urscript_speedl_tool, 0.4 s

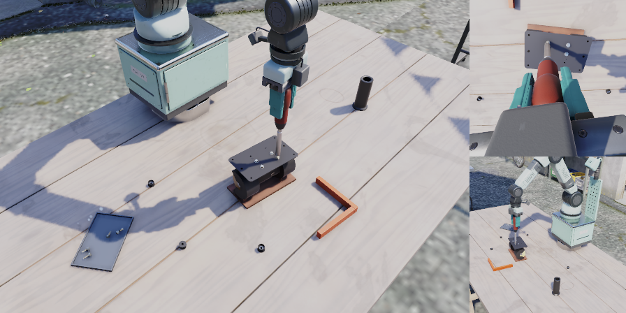R 99 551 701, 0 100 0, -61 0 -79, 34. Camera 814, 0 71 71, 100 1 0

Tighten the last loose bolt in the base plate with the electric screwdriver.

speedl(in_tool([-0.002, -0.001, -0.015, 0.00, 0.00, 0.00]), a=5)
rq_move(255)
